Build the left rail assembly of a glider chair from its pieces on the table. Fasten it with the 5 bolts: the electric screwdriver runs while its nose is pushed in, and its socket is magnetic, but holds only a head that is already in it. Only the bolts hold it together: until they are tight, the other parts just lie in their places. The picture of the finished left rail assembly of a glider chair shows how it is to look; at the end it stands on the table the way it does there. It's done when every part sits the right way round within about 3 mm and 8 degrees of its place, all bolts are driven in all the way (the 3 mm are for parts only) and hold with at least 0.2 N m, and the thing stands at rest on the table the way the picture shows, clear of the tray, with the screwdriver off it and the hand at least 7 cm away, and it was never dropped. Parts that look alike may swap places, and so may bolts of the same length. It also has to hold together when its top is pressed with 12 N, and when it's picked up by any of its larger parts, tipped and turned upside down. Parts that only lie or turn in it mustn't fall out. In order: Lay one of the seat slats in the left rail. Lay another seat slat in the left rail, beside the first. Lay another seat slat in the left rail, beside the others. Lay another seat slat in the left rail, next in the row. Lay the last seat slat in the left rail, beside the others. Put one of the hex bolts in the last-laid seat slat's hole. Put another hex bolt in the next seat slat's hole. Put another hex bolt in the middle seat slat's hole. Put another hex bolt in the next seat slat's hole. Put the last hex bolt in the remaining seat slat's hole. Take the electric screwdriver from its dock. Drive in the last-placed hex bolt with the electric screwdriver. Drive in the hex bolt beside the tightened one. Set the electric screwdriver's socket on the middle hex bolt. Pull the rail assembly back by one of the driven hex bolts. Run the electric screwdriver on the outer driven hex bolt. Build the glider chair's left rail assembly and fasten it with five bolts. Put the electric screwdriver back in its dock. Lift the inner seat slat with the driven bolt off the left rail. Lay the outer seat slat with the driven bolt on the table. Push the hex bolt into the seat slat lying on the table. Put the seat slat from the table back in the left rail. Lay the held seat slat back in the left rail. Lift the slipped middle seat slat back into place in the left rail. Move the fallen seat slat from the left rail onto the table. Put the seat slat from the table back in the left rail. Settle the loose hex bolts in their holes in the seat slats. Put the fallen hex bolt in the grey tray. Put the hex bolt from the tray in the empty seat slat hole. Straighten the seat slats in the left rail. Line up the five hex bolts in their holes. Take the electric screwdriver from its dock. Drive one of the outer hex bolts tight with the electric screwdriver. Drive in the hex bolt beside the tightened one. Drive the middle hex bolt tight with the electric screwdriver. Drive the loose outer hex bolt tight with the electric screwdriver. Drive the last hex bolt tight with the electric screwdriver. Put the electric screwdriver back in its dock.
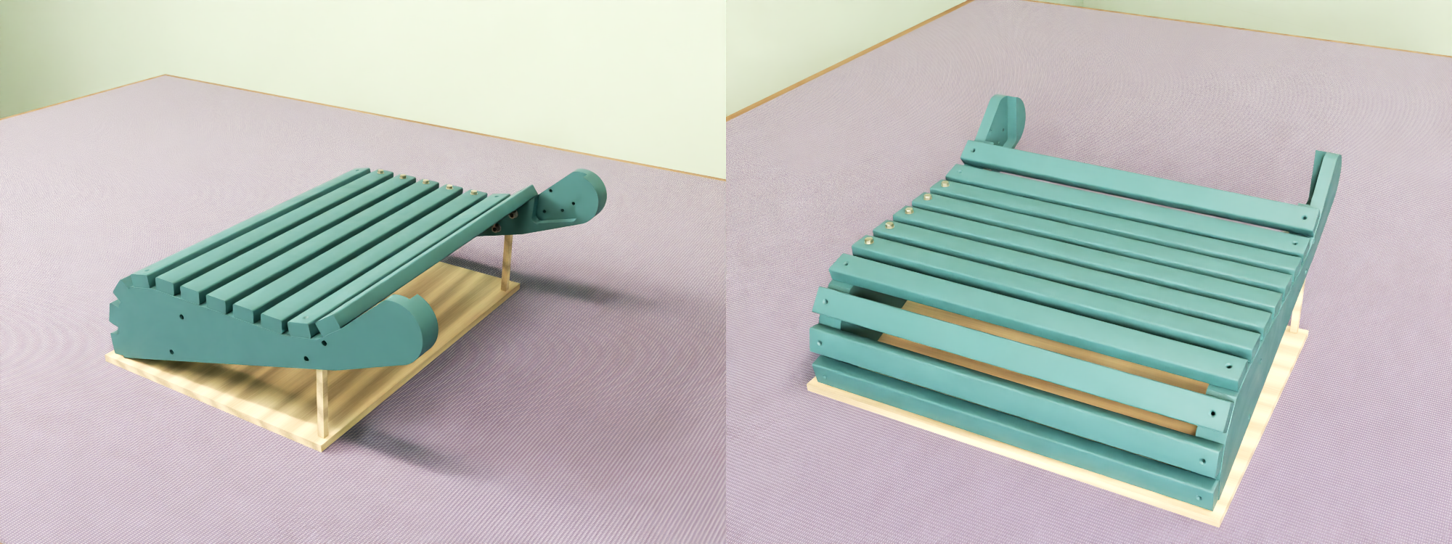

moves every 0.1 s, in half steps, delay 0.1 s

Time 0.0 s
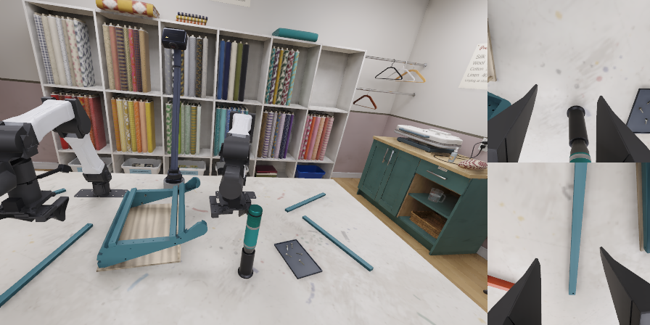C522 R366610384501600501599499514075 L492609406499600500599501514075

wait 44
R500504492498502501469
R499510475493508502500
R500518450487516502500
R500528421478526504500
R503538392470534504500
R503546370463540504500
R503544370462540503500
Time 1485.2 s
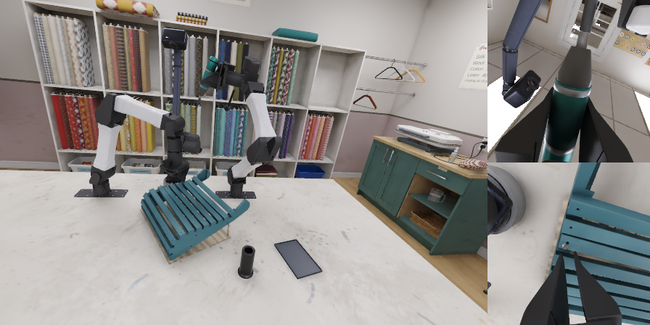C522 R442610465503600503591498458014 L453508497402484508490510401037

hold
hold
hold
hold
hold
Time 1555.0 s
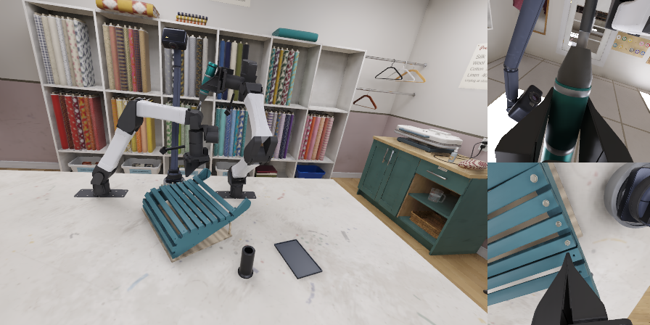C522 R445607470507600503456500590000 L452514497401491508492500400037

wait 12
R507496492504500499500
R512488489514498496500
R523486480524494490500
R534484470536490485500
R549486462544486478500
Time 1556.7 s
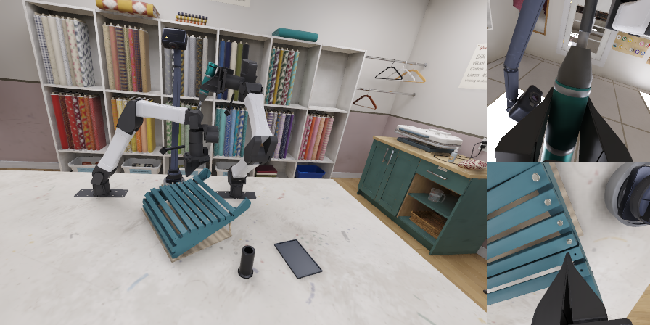C522 R446606469508600506456499590000 L452514497401491508492500400037

R560488459550484473500
R568494462553480468500
R573502463556478464500
R574512468557478463500
R569518470554478464500
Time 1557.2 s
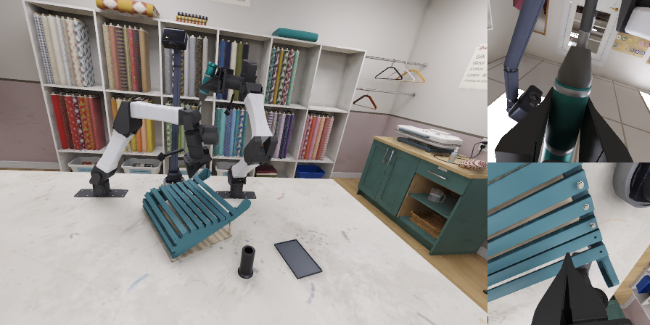C522 R452603460519594527453484587000 L452514497401491508492500400037

R561520478547482468500
R550520487540484472500
R538514497
hold
hold
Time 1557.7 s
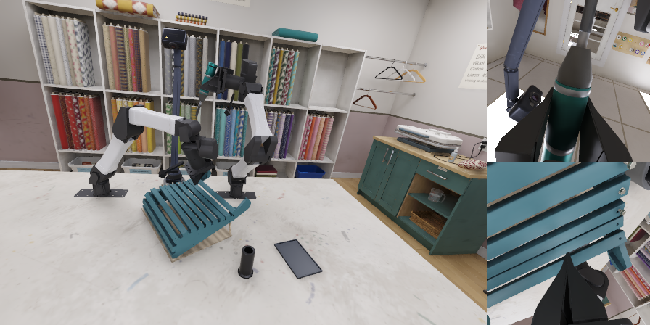C522 R459607455527583549445472578000 L452514497401491508492500400037

hold
hold
hold
hold
hold
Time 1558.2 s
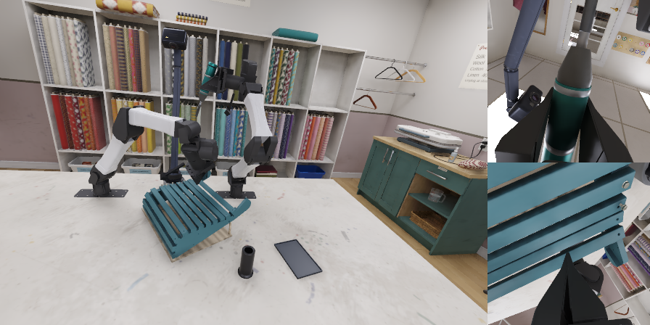C522 R460606456529579553441471576000 L452514497401491508492500400037

hold
L498488493515496505500
L490510476526478504500
L484532456538460505500
L482542449542456506500
L486524454543462511500
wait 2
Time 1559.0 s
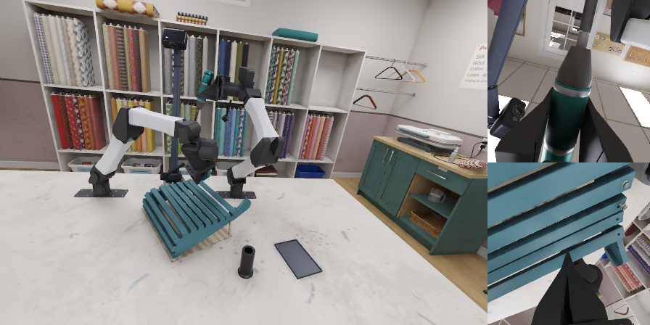C522 R460606456529579553441471576000 L449524492401495489511502401037

hold
hold
hold
hold
hold
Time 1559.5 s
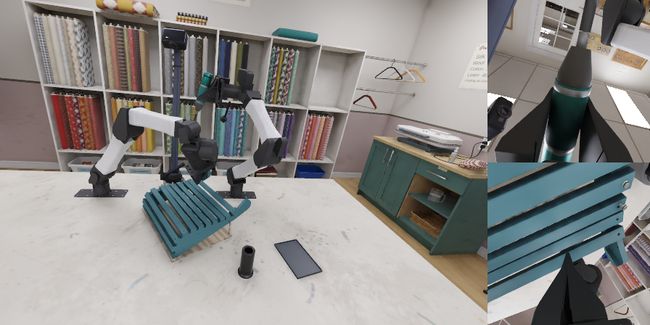C522 R460606456529579553441471576000 L449524491401494484515509402037

hold
hold
hold
hold
hold
hold
hold
hold
hold
hold
hold
hold
hold
hold
hold
hold
hold
hold
hold
hold
hold
hold
hold
hold
hold
hold
hold
hold
hold
hold
hold
hold
hold
hold
hold
hold
hold
R511510499503498497500
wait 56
R507504504
R504494516504498495500
R502492521
R503498526
R501504525
R503502524
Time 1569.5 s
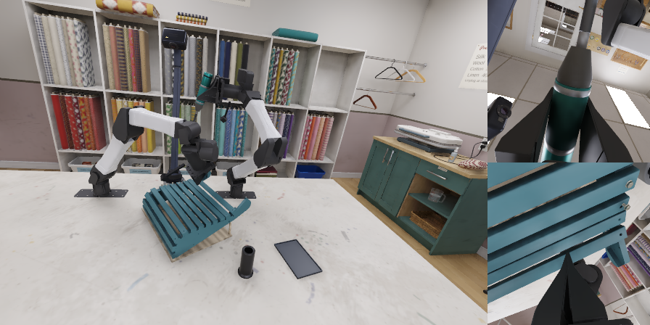C522 R460607456529579554441471575000 L449524491401494484515509402037

R505500518500498494500
R505498510498500493500
R503500503497500495500
R501504498495500496500
R497508491494500498500
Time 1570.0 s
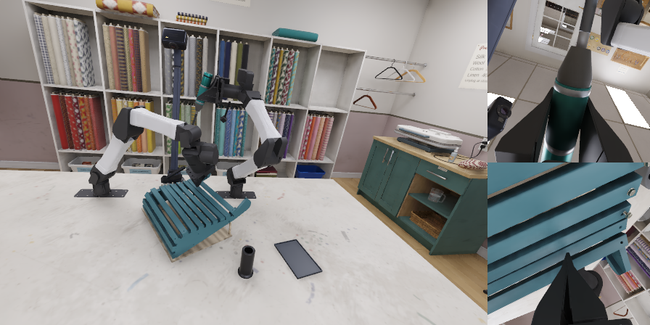C522 R460610458528579554441470575000 L449524491401494484515509402037

R494510484492500500500
R492514479
R488516478491502502500
R487518480491500503500
R483520478
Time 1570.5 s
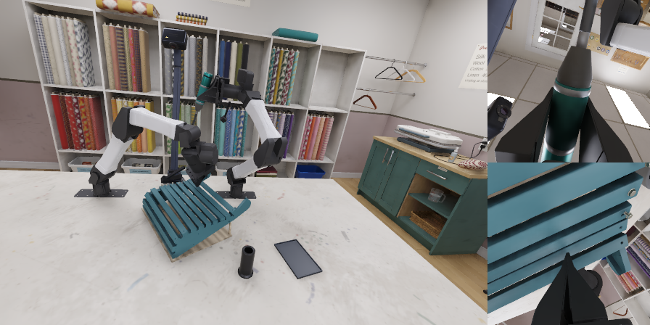C522 R460610457529579554441471575000 L449524491401494484515509402037

R480524477491500508500
R473526478491500510500
R465530477492502514500
R455532474492504519500
R447536474493506525500
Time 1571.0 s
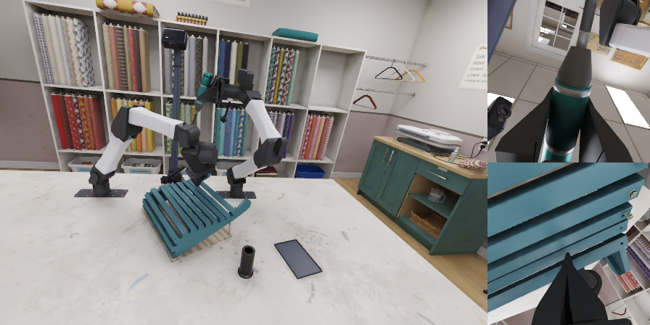C522 R460610457530579553440472575000 L449524491401494484515509402037

R441538472491506531500
R436542471490508535500
R429548466488508540500
R423550465489510543500
R417554463488510547500
